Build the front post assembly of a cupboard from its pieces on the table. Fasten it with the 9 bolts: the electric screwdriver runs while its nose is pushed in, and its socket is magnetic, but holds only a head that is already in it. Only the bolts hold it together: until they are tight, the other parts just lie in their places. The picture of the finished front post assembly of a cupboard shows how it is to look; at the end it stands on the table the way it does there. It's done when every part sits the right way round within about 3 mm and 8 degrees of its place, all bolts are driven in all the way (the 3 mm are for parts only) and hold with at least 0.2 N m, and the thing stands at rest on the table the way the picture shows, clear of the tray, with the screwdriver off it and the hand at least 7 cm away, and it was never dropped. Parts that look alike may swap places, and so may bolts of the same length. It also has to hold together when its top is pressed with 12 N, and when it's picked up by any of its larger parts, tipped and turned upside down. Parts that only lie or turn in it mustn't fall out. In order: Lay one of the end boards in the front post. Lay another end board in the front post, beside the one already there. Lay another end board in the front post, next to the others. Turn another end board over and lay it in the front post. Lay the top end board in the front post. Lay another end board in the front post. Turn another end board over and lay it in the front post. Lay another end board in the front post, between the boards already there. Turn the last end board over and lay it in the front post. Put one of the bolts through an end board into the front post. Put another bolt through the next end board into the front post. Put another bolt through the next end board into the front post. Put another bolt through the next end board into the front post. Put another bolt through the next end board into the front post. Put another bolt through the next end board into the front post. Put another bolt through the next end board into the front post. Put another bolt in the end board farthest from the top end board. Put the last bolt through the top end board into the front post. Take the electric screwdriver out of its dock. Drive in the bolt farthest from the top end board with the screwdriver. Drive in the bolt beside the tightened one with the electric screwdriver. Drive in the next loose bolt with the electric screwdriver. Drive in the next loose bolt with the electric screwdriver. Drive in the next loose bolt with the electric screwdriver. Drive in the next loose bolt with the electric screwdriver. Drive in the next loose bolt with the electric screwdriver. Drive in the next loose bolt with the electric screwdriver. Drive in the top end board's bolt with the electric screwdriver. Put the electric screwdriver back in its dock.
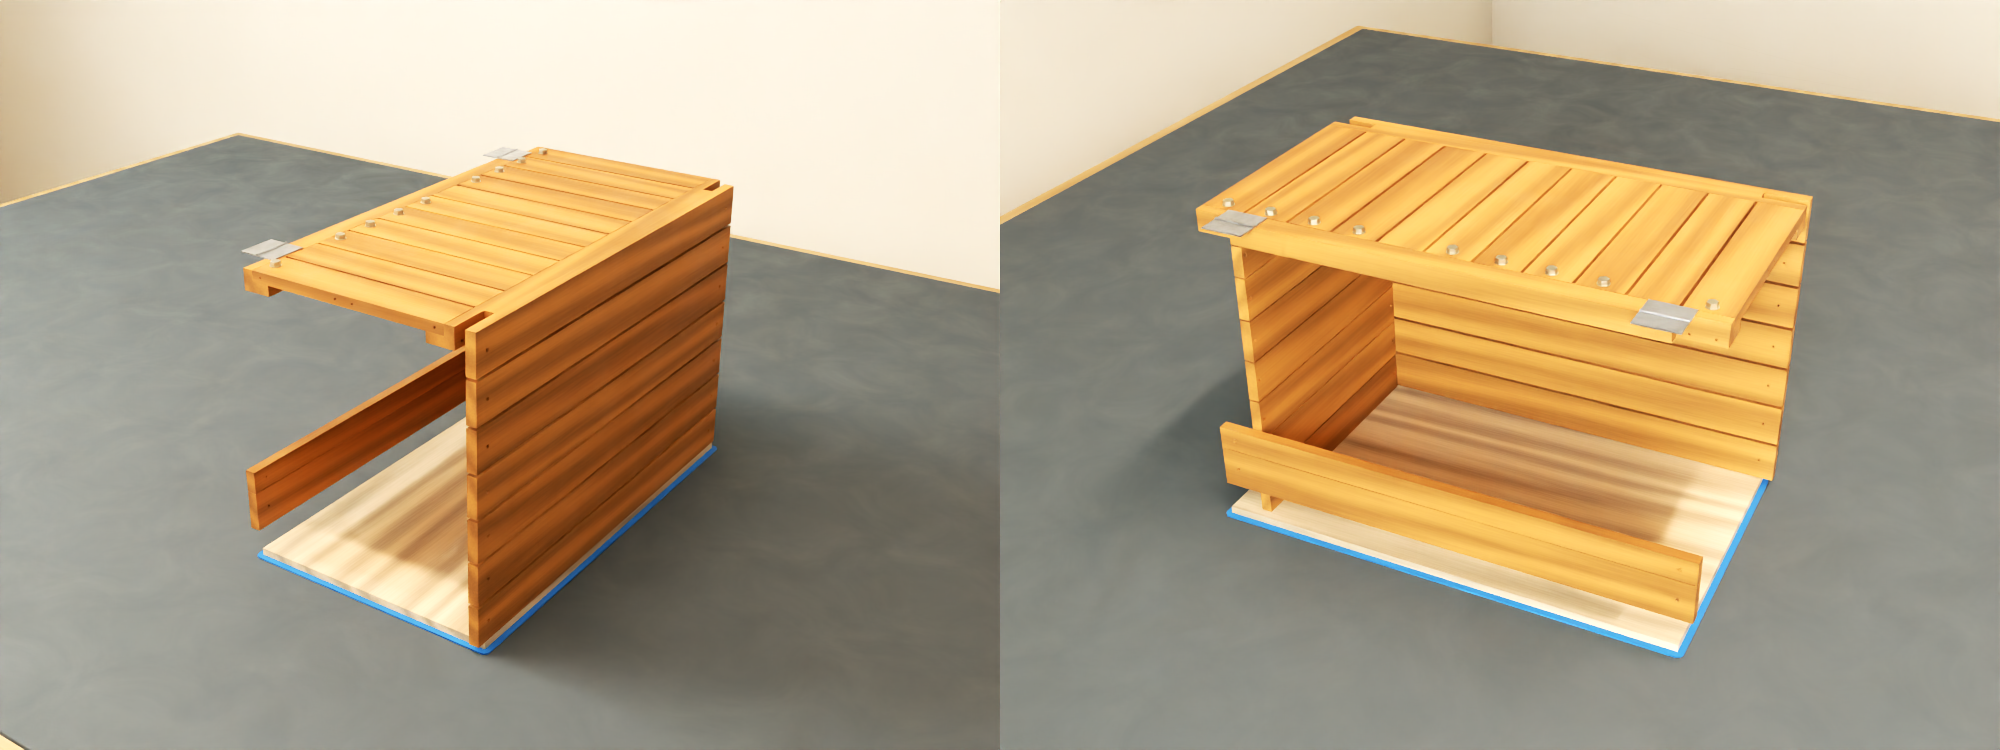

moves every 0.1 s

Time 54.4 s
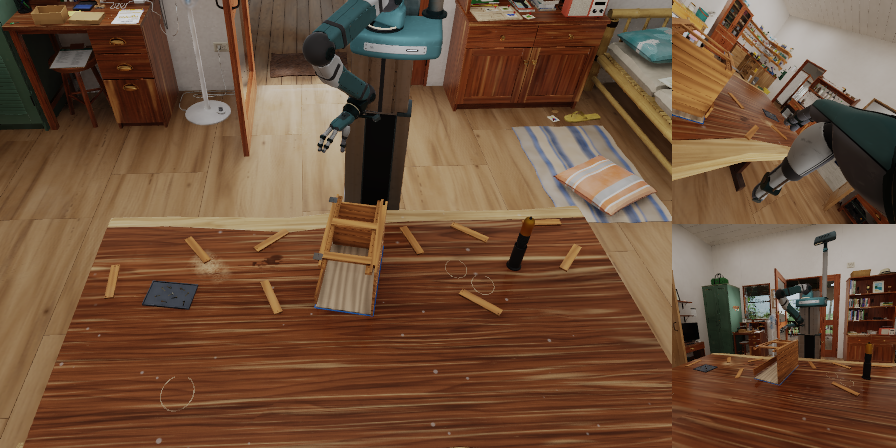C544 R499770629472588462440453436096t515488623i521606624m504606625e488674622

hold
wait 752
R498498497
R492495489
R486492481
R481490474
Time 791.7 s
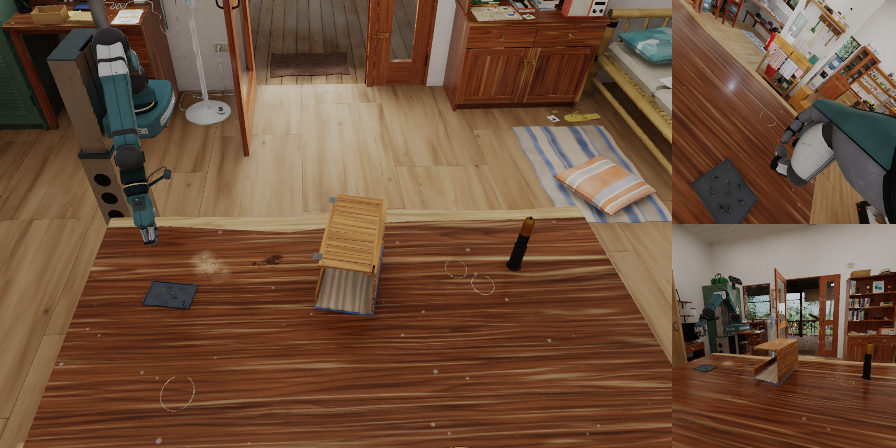C544 R373759501510599488521487403000t518536607i519558608m507543574e339665606

B462500500
B467500500
B473500500
B480500500
B486500500
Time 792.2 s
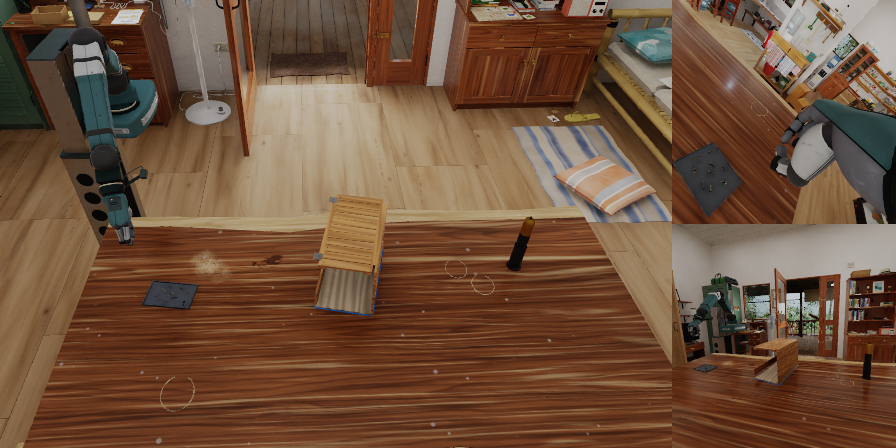C544 R359759501510599488521487403000t518536607i519558608m507543574e323665606

B492500500
hold
hold
hold
hold
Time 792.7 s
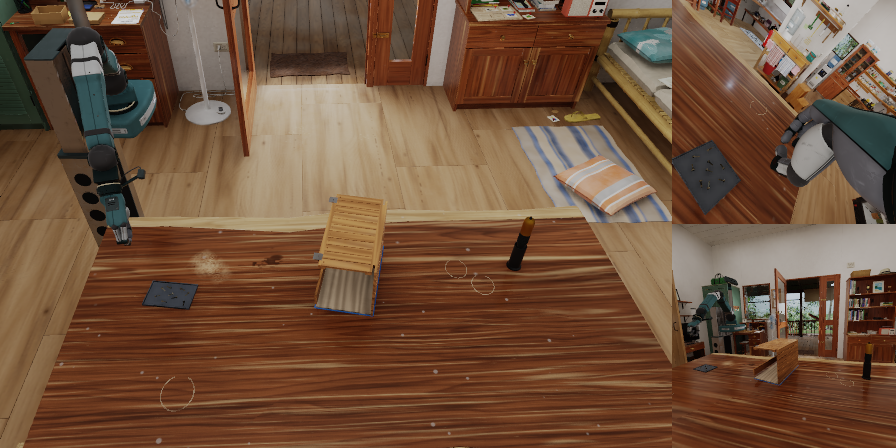C544 R358759501510599488521487403000t518536607i519558608m507543574e321665606

hold
hold
hold
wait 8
R500503500
R501512499
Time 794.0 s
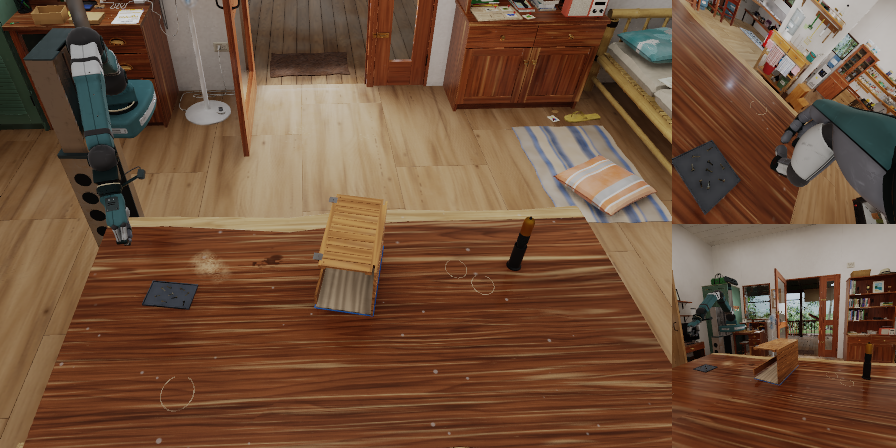C544 R358759501510599488521487403000t518536607i519558608m507543574e321665606

R501522498
R503531499
R503537499
R503542499500499500500
R503545498
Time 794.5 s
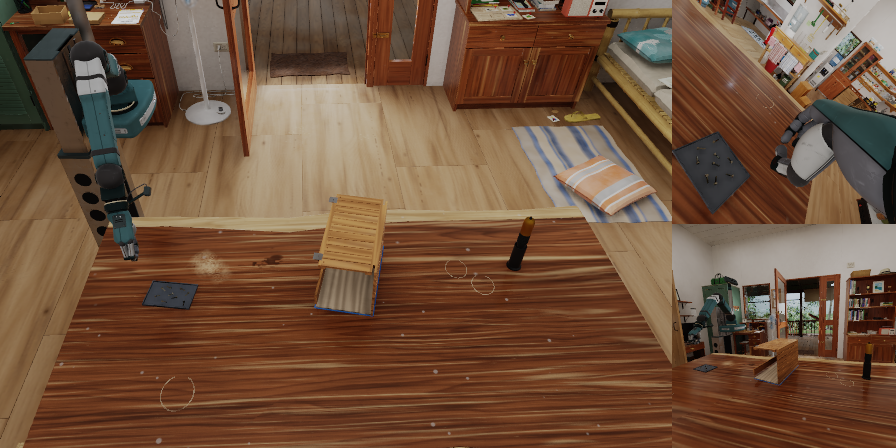C544 R359776501510599489521487403000t518536607i519558608m507543574e323674600

R502546499
R500546500
R500546500
R501543499
R502539499
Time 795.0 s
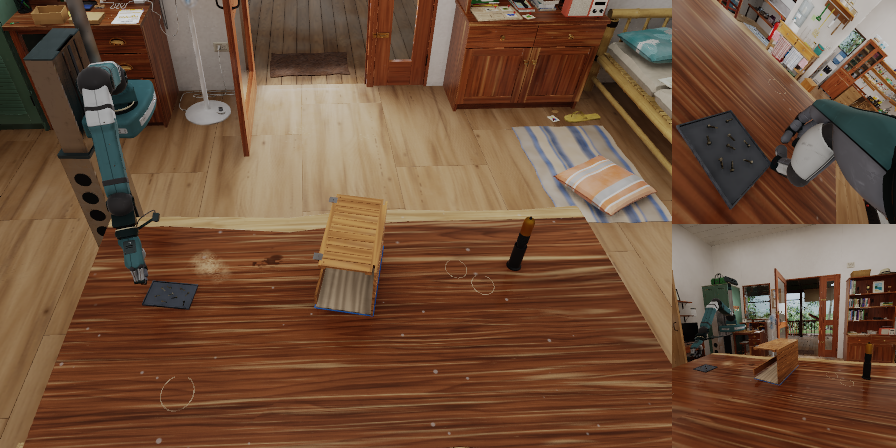C544 R359801500510599489522487403000t518536607i519558608m507543574e326689591

R501533499
R501525499
R501516500
R501507500
hold
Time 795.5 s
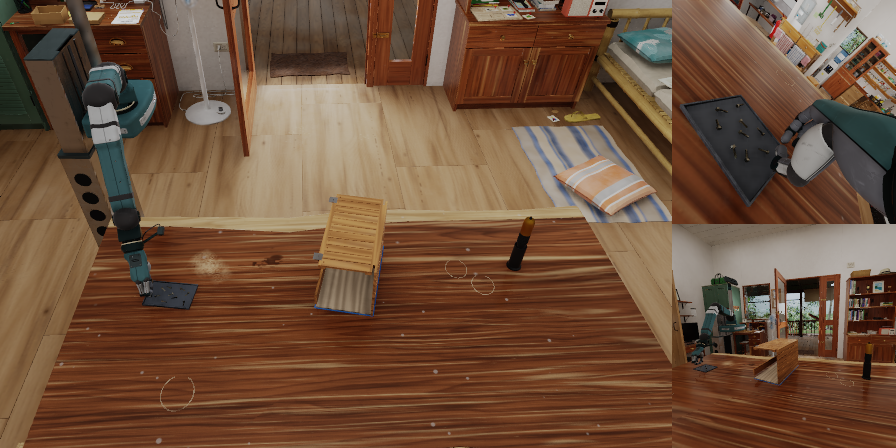C544 R360812499510599489522487403000t518536607i519558608m507543574e327698588

hold
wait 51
R501501501
R505504502500499500500
R510508503500498500500
R510510503
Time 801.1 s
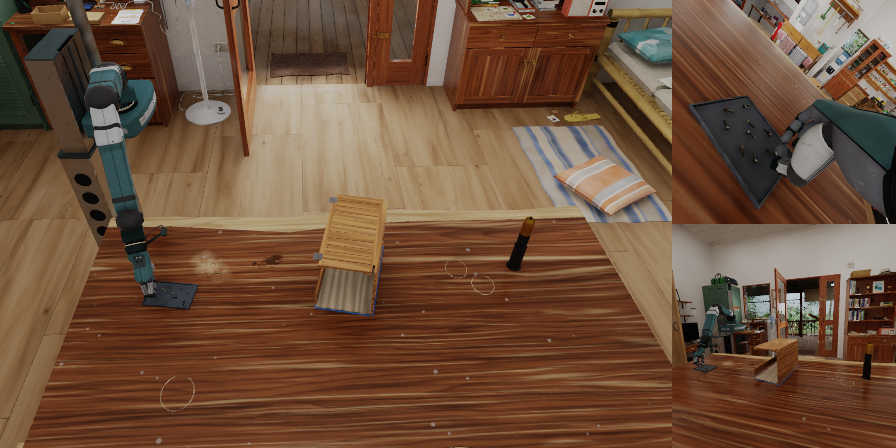C544 R363815500510599489524487404000t518536607i519558608m507543574e329700588

R506509502500499500500
R502507502
R501508502
R501508501
R500507500
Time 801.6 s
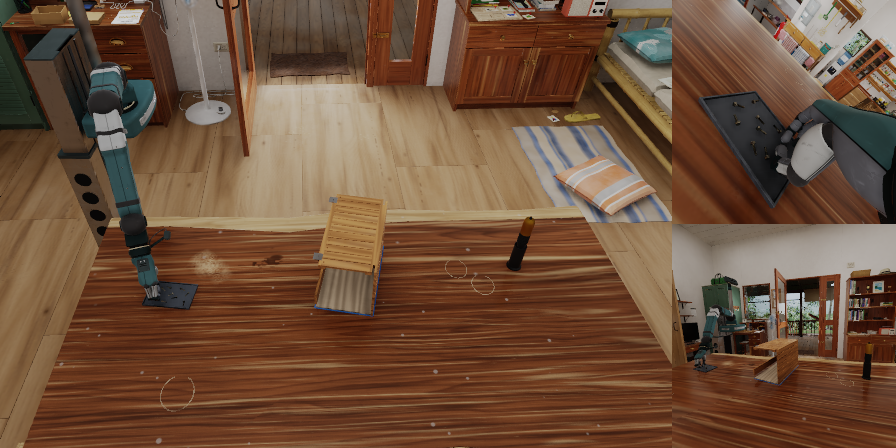C544 R364819501510599489524487404000t518536607i519558608m507543574e330704587

R500504500
hold
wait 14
Rt499505500i500495500
hold
R499500500i501495500
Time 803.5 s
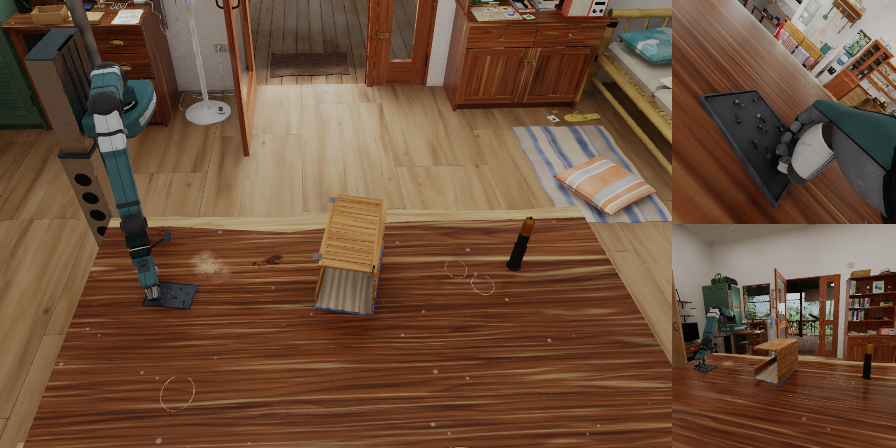C544 R364820501510599489524487404000t517540607i519554608m507543574e330704587

Rt500500499i500499499
Rt501502498i501497498m500500498
Rm500500497
Ri500498499
Rm500500497
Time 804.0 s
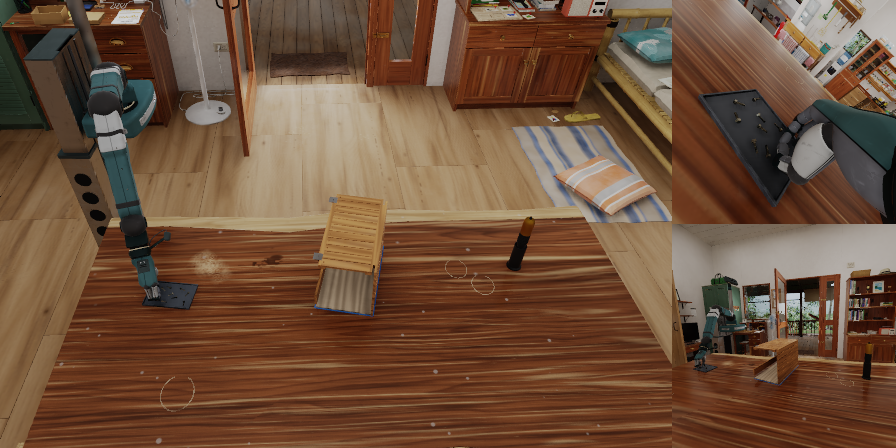C544 R364820501510599489524487404000t518540606i519553608m507543571e330704587

hold
Rm500501498
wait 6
Rt500501499
R500498500
R500497500t500501500m500500501
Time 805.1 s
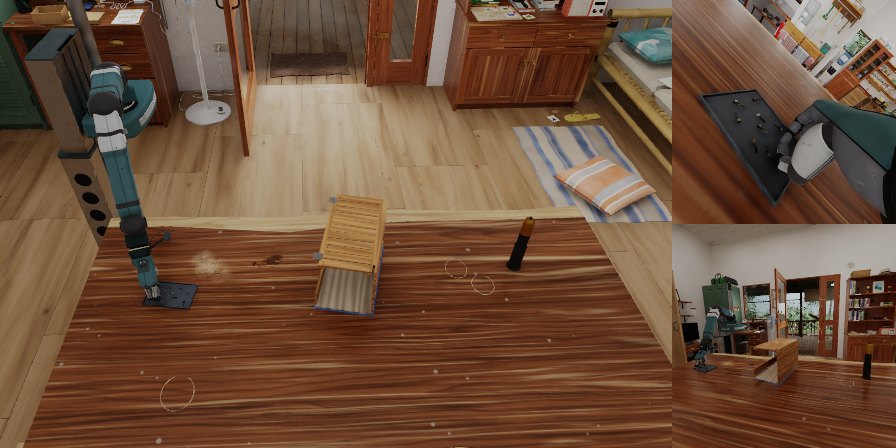C544 R364820501510599489524487404000t518540606i519553608m507544569e330704587

R500496500
R500495500t500501500i500499500m500500502
R500493499
R500494499
R500496500i500499499m499500501
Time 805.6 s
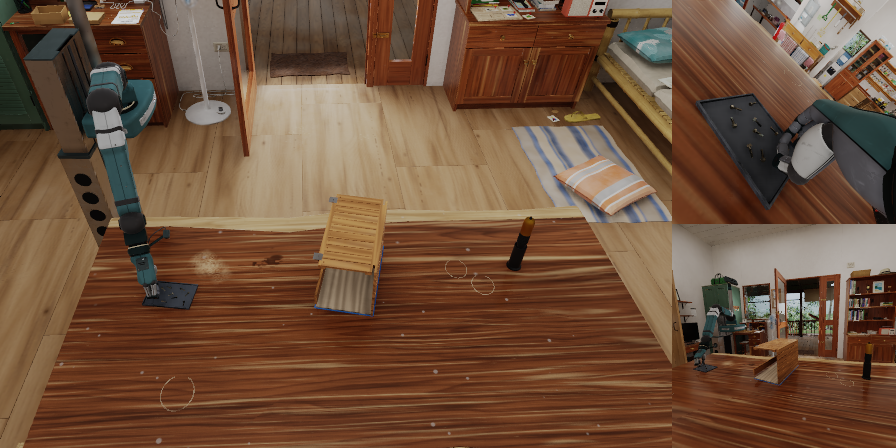C544 R364817501510599489524487404000t518540607i519553608m507544570e329702588

hold
hold
Rm500500501
hold
hold
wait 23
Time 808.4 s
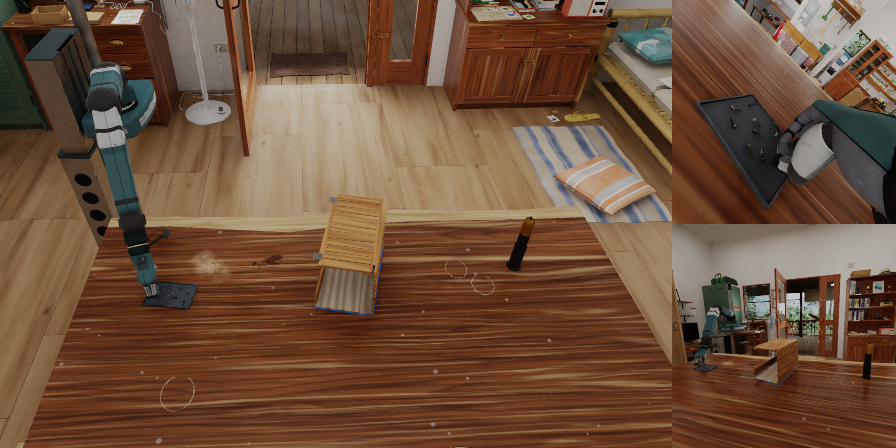C544 R364816501510599489524487404000t518540607i519553608m506544572e329702588

R504496500500499500500
R509490499
R514483499500498500500
R517478500500497500500
R521474501500496500500
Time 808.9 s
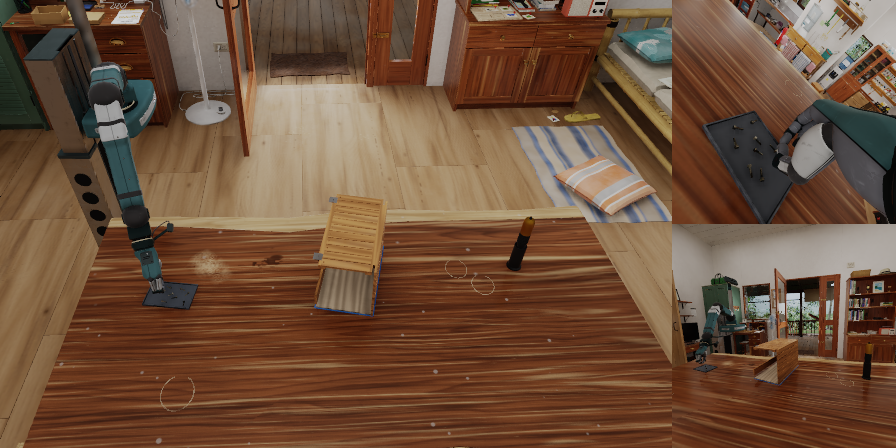C544 R370809500510599489527487405000t518540607i519553608m506544572e331698590

R524472502500496500500
R527470502500496500500
R527471503500496500500
R526472503500496500500
R527472503500496500500
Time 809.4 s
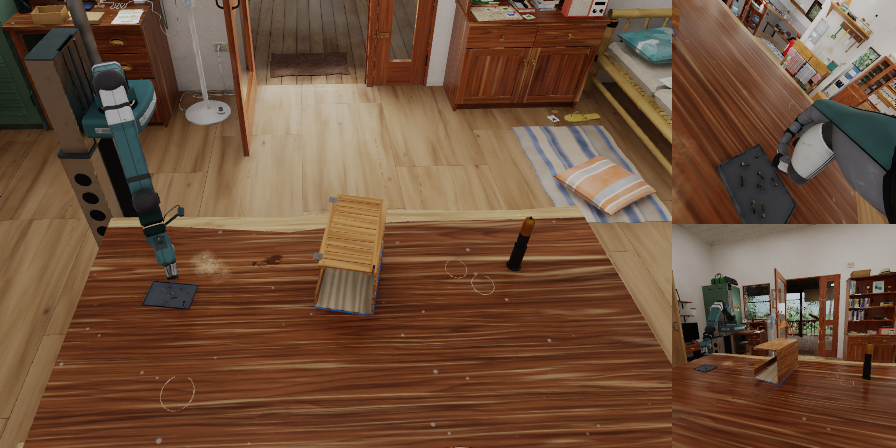C544 R384793501511599490535487407000t518540607i519553608m506544572e335691594

R527471504500496500500
R527469503500497499500
R526470504500497499500
R527472505500496500500
R526473504500496500500
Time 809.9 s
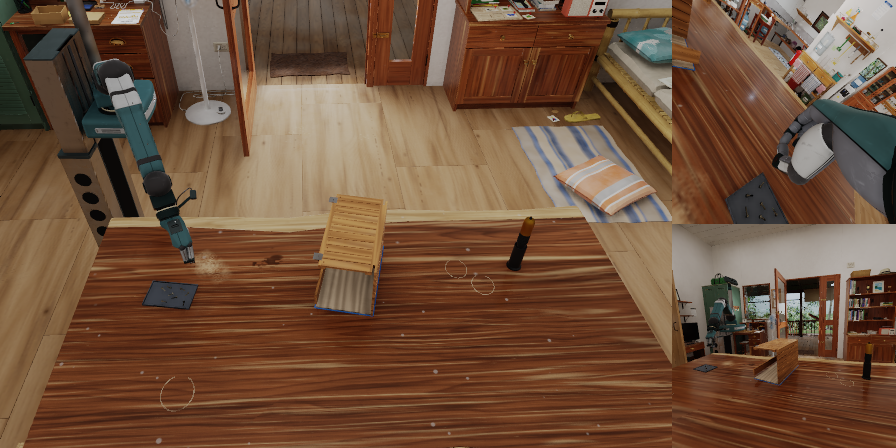C544 R398778503512599491541487410000t518540607i519553608m506544572e339686599

R525473503500496500500
R524474504500497500500
R524475506500497500500
R523476506500497500500
R520478505500497500500
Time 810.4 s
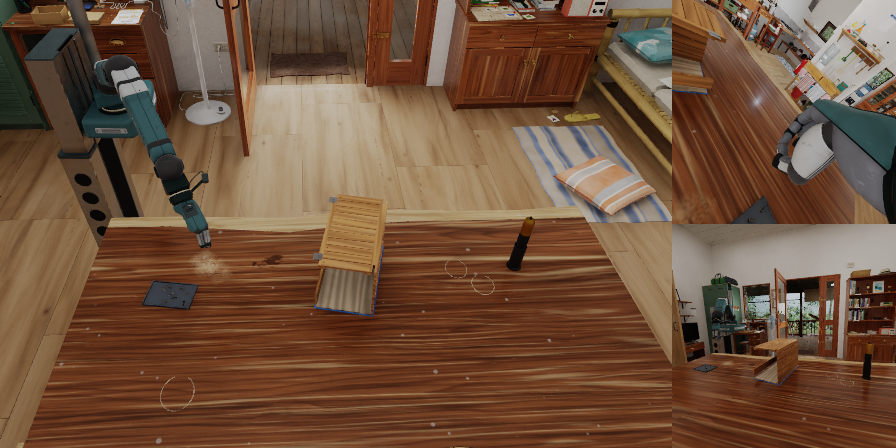C544 R410764505512599491546487412000t518540607i519553608m506544572e343684602

R516482505500497500500
R513486504
R508491503
hold
hold
R501500500
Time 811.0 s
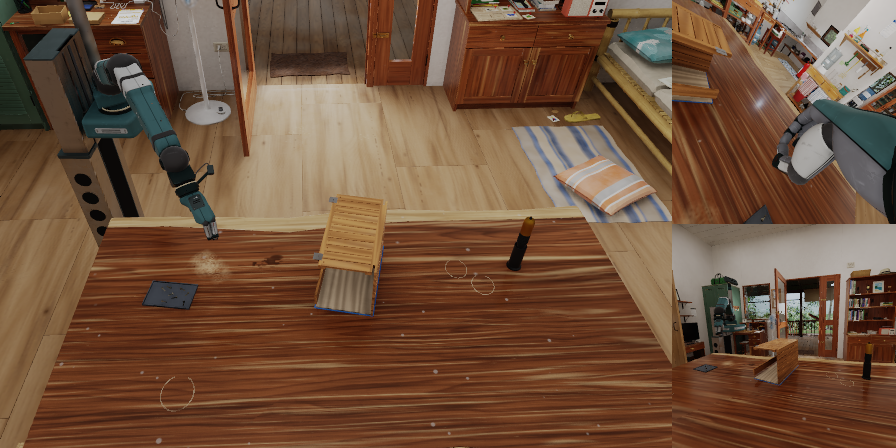C544 R415759506513599492548486413000t518540607i519553608m506544572e345683603

hold
hold
hold
hold
B502500500
B508500500
